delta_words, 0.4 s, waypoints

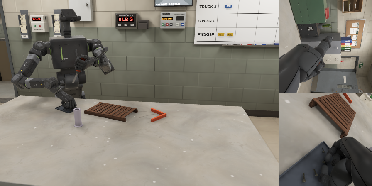R -485 619 1535, 5 100 -1, 96 -5 -26, 3, tips 18 34 106, 18 60 108, 6 43 74, -10 40 66, -21 39 60. L -390 228 1394, -85 -45 -28, -11 -38 92, 0, tips 67 -94 80, 22 -45 75, 5 -40 71, -12 -38 70, -29 -47 75. Base. Camera 618, 0 31 95, 100 1 0

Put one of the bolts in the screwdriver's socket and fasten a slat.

R down 1 close 3t500505500i501494500m500500500r500500500l500500500 L up 1 tipaway 0t497499500i500499496m501498496r500499497l500501499 B500500500
